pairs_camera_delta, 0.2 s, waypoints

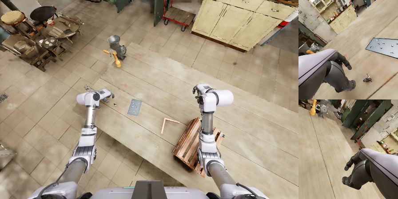R 321 -34 688, 5 35 93, -11 -93 36, 9, tips 15 30 124, 22 63 125, 5 44 74, -11 40 66, -27 38 60. L -324 -6 829, 0 36 93, -60 75 -29, 20, tips 15 -21 125, 22 -68 126, 5 -44 74, -11 -40 66, -27 -38 59. Base. Head 0 69. Camera 869, 0 -36 -93

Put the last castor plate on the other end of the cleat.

R: position x=+0 y=+0 z=+0 thumb thumb_x=+0 thumb_y=+0 thumb_z=+0 index index_x=+0 index_y=+0 index_z=+0 middle middle_x=+0 middle_y=+0 middle_z=+0 ring ring_x=+0 ring_y=+0 ring_z=+0 little little_x=+0 little_y=+0 little_z=+0 | L: position x=-3 y=-4 z=+4 rotation rx=+0.0 ry=+0.7 rz=+1.9 grip=-5 thumb thumb_x=+0 thumb_y=-4 thumb_z=-1 index index_x=-1 index_y=+9 index_z=-2 middle middle_x=+0 middle_y=+0 middle_z=-1 ring ring_x=+0 ring_y=+0 ring_z=-1 little little_x=+0 little_y=+0 little_z=+0
